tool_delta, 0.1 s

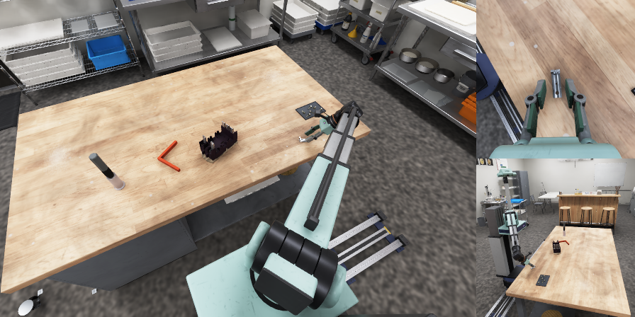R 356 860 744, -61 79 5, 10 1 100, 34. Base. Camera 899, 0 82 58, 100 0 0

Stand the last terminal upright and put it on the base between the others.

R494501499503500496500
